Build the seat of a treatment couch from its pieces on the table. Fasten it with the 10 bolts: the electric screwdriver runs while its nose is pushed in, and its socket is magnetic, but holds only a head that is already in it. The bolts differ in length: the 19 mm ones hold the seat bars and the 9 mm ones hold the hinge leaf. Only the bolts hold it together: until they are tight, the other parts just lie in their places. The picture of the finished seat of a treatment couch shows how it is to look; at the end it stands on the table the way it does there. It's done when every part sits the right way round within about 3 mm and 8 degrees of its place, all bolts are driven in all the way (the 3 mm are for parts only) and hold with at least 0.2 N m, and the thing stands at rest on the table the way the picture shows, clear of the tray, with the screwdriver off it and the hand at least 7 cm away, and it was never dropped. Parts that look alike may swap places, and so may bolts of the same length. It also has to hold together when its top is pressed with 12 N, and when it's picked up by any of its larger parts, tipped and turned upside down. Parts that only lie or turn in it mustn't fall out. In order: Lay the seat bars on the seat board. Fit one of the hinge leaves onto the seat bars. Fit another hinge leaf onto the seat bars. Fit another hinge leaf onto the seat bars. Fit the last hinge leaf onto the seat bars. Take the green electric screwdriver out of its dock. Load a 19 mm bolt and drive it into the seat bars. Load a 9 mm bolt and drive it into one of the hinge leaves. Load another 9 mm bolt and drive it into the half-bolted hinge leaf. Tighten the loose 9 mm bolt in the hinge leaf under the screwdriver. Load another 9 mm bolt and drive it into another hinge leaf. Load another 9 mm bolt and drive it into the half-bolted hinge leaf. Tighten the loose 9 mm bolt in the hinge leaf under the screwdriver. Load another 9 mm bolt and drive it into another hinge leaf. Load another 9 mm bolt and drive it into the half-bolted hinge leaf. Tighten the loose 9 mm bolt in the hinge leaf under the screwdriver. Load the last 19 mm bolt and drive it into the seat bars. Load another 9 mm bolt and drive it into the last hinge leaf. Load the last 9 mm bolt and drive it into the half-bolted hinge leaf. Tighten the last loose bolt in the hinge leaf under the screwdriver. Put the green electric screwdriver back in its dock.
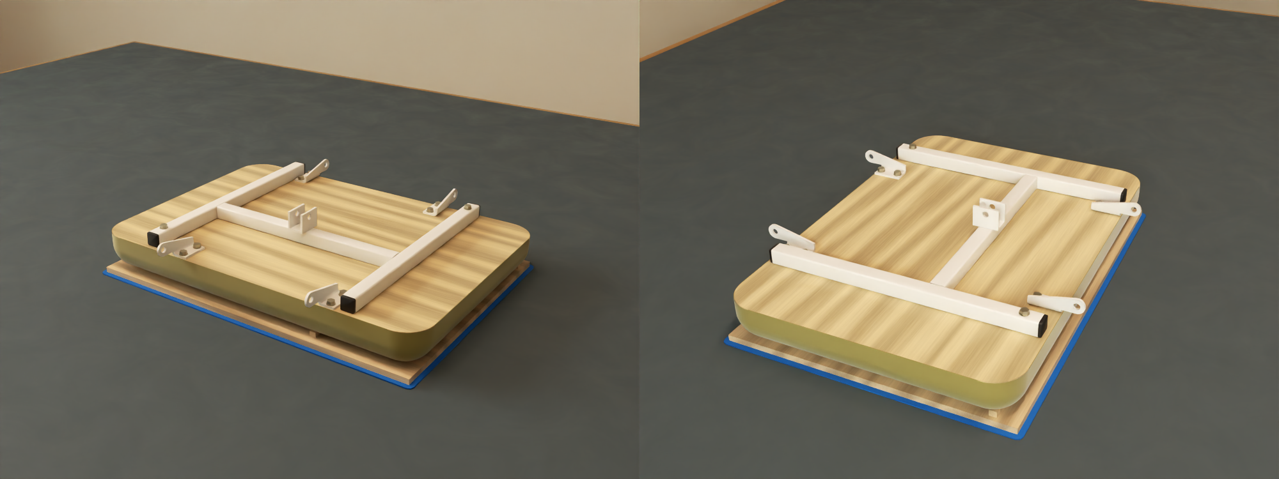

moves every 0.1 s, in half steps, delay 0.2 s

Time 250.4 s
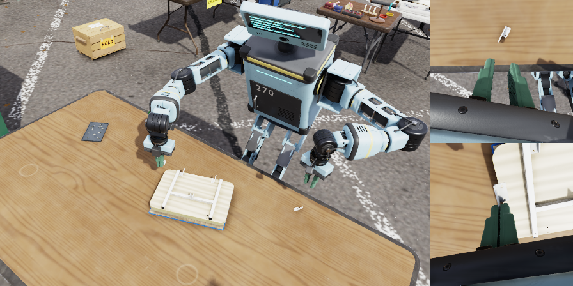C541 R464739485500600501598500479001e483684559 L612734465501600500435500576021e689672473

B510537500
B510538501
B510539501
B510538500
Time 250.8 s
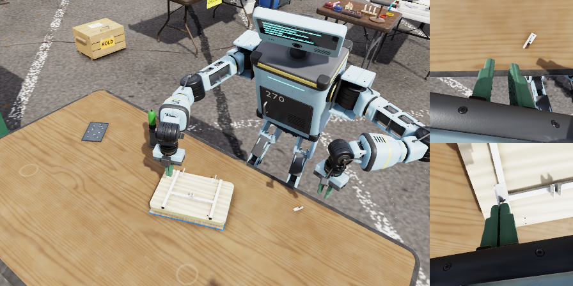C541 R475739472500600501598500479001e494684546 L623734452501600500435500576021e700672460

B510538500
B510537500
B510536500
B509535500
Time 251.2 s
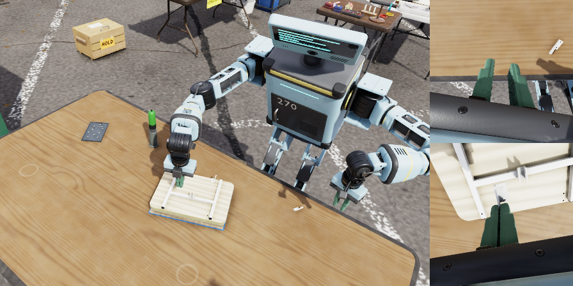C541 R485739461500600501598500479001e503684536 L633734440501600500435500576021e709672450

B509533500
B508532500
B508529501
B507527501
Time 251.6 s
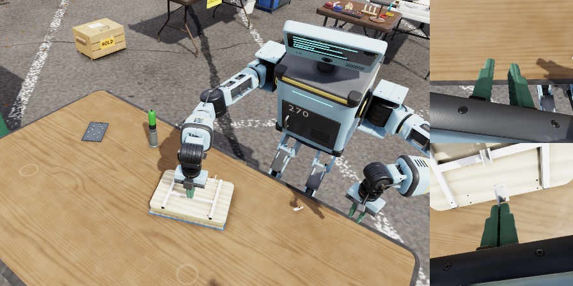C541 R497739447500600501598500479001e515684521 L645734427501600500435500576021e722672435

B506524500
B506521500
B505518500
B504514500
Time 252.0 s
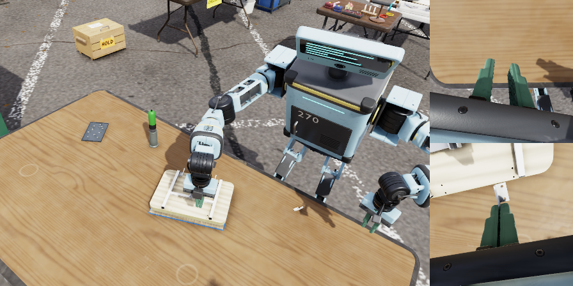C541 R504739438500600501598500479001e521684514 L652734418501600500435500576021e728672428

B503511500
B502508500
B501504500
hold
